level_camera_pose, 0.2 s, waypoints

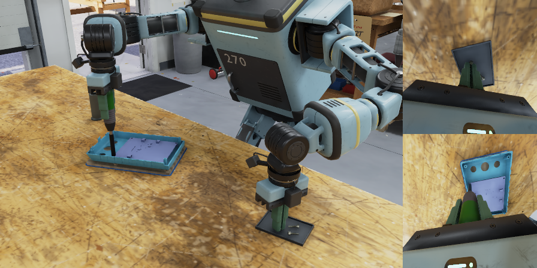R -265 425 1024, 0 100 0, 21 0 98, 34. L 173 582 725, 0 100 0, 86 0 51, 3. Base. Camera 597, 0 44 90, 100 1 0
R434606506500600500521500598034 L543646431500600500586500551003 B500500500

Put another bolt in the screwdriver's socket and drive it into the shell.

R434607506500600500521500598024 L543646431500600500586500551000
